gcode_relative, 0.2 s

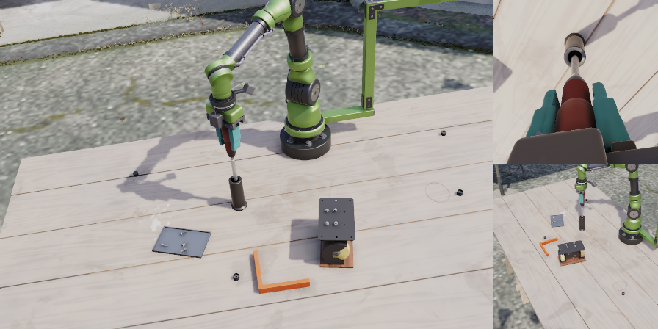R 241 -250 242, 0 0 -100, -72 -69 0, 35. Camera 1516 -245 1210, -77 2 -64, 11 99 -11

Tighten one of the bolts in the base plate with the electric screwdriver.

G91 G1 X-8.9 Y16.7 Z12.5 A0.0 B0.0 C0.0 S24.9
